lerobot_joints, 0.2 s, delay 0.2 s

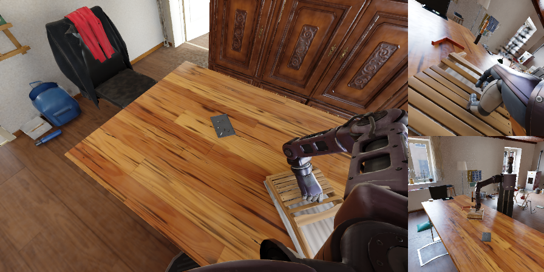R joints 73 57 -138 76 100 -76 -162, 246 -454 75, -15 -21 -96, -98 -5 17, 9, tips 15 24 91, 14 55 92, 6 37 62, -9 34 55, -18 33 50. Torso joints 783. Base. Head -14 53. Camera 123 -21 735, 58 -14 -80, -24 -97 0
{"j1.pos": 72.8, "j2.pos": 57.1, "j3.pos": -137.6, "j4.pos": 75.9, "j5.pos": 99.5, "j6.pos": -75.6, "j7.pos": -162.3, "grip.pos": 11, "thumb_x.pos": 14.6, "thumb_y.pos": 24.3, "thumb_z.pos": 90.7, "index_x.pos": 14.5, "index_y.pos": 54.5, "index_z.pos": 92.0, "middle_x.pos": 5.7, "middle_y.pos": 36.8, "middle_z.pos": 62.2, "ring_x.pos": -8.8, "ring_y.pos": 33.9, "ring_z.pos": 55.3, "little_x.pos": -17.6, "little_y.pos": 33.2, "little_z.pos": 50.0, "t1.pos": 782.7, "forward.pos": 0.0, "left.pos": 0.0, "turn_left.pos": 0.0, "pan.pos": -13.9, "tilt.pos": 53.1}

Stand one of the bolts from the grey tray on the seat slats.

{"j1.pos": 75.4, "j2.pos": 59.0, "j3.pos": -137.8, "j4.pos": 79.0, "j5.pos": 98.4, "j6.pos": -77.2, "j7.pos": -161.2, "grip.pos": 10, "thumb_x.pos": 14.7, "thumb_y.pos": 24.6, "thumb_z.pos": 90.6, "index_x.pos": 14.7, "index_y.pos": 53.7, "index_z.pos": 91.9, "middle_x.pos": 5.7, "middle_y.pos": 36.8, "middle_z.pos": 62.4, "ring_x.pos": -8.8, "ring_y.pos": 33.8, "ring_z.pos": 55.2, "little_x.pos": -17.4, "little_y.pos": 33.2, "little_z.pos": 50.2, "t1.pos": 782.7, "forward.pos": 0.1, "left.pos": 0.2, "turn_left.pos": 0.0, "pan.pos": -13.9, "tilt.pos": 53.1}
